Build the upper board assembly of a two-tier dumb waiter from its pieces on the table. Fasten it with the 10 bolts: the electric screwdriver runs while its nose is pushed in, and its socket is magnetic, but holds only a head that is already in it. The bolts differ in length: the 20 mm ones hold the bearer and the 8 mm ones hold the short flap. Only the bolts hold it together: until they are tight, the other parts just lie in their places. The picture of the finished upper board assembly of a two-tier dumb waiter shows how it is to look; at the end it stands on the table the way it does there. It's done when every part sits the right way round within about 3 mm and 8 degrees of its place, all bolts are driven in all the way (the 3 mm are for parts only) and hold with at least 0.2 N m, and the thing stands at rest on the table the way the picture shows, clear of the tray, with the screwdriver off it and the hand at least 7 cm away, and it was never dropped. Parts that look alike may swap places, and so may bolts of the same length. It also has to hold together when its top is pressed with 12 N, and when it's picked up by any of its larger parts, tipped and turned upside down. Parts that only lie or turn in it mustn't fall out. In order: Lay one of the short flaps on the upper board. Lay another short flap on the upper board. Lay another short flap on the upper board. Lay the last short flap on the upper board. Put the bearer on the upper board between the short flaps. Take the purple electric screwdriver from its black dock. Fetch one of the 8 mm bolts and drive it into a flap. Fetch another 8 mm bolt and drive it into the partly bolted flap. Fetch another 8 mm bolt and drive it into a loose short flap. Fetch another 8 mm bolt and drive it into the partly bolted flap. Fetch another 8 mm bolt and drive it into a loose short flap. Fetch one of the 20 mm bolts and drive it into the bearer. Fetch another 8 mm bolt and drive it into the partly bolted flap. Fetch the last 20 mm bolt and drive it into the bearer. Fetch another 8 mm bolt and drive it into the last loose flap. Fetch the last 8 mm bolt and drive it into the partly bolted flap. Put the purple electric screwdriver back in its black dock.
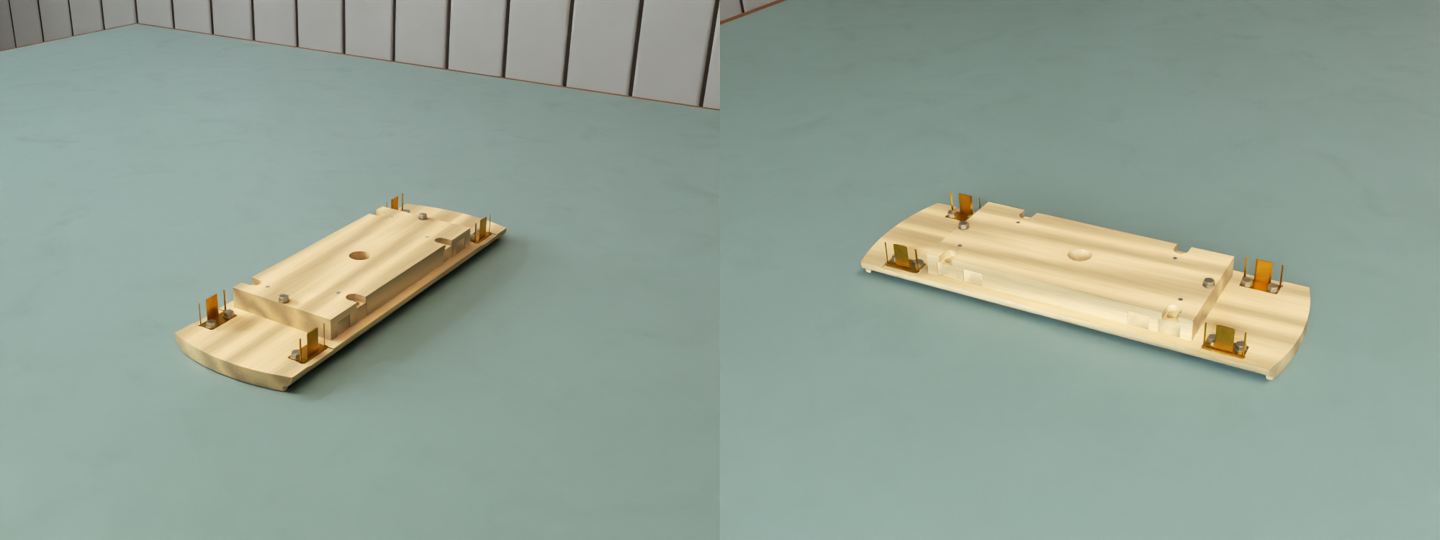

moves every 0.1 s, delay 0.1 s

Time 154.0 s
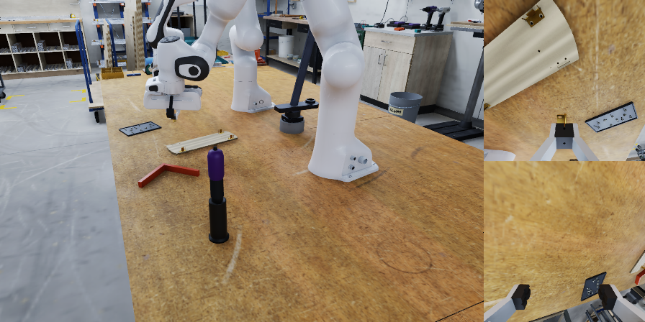C526 R405607668513593467555465424080e468469664 L431606553493598518400492505000e516481513

R483513552515523499500e478510495 L501514486491534502500
R484513553515523500500 L501513487492534501500
R484511553515523501500 L500514486492534500500e492507500
R486511551513523502500 L501515488493531499500
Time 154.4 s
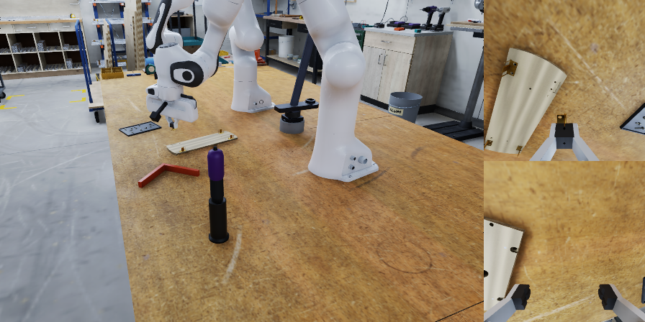C526 R398612690506598484524483404080e459473662 L432612547497600507417493556000e512484512

R488510545512521502500 L501516491495524499500
R491509536510517502500 L500516493496517499500
R493507523507511502500 L500514497498509500500
R496504512504505502500 L501512499499503500500
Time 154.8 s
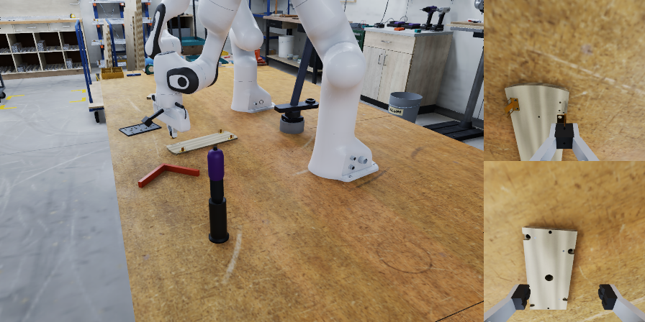C526 R394616708501600498496498400080e451478662 L432619543500600500441500581000e509488512

R498502504502502501500 L500508500
R499500501 L500505501500500500500
hold
hold
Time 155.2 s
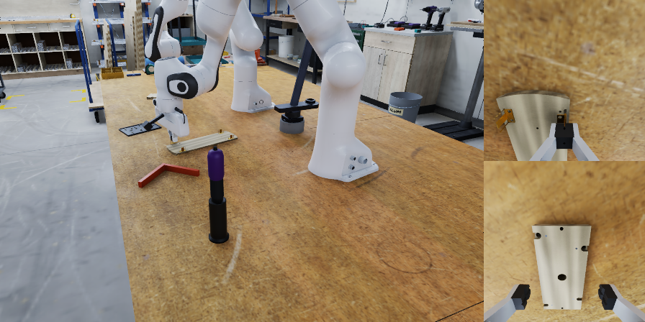C526 R393616710500600500492500400080e450479661 L432622543500600500442500582000e507489513

hold
L500500500500501500500
hold
hold
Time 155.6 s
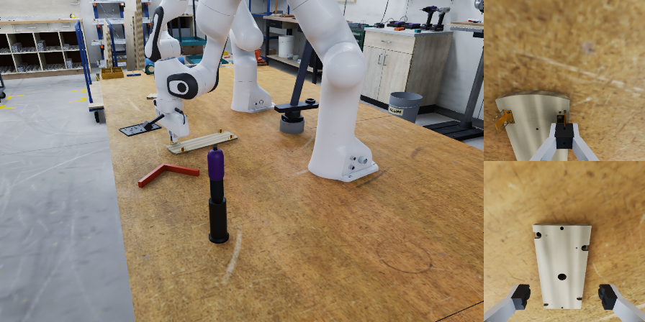C526 R393616710500600501493501400080e450479661 L432622543500600500443500582000e507489513

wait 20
R499503501
R497507501 L500501500
R497513501 L500502500
R497517502500501500500 L500503501
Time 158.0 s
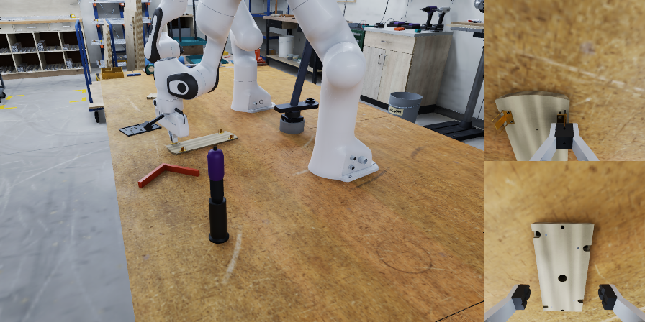C526 R392619710500600501493501400080e447481661 L432623543500600500443500582000e507490513

R498518502 L500503501
R499514501 L500502500
R499510500 L499502499
R499507500
